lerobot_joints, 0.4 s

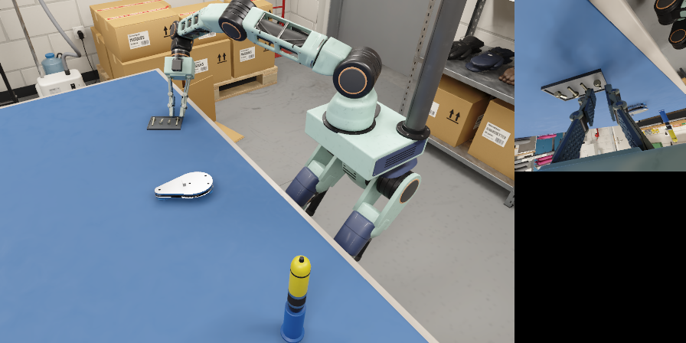R joints 58 73 -32 51 62 99 35, 359 -472 41, 41 57 -71, -81 59 0, 21. Torso joints 279. Camera 769 655 752, -42 -64 -64, -84 54 1
{"j1.pos": 58.1, "j2.pos": 73.0, "j3.pos": -32.3, "j4.pos": 51.4, "j5.pos": 62.4, "j6.pos": 99.4, "j7.pos": 35.4, "grip.pos": 15, "t1.pos": 279.3}

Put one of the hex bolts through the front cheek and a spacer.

{"j1.pos": 58.3, "j2.pos": 74.2, "j3.pos": -32.0, "j4.pos": 50.9, "j5.pos": 62.4, "j6.pos": 98.8, "j7.pos": 35.2, "grip.pos": 15, "t1.pos": 279.5}
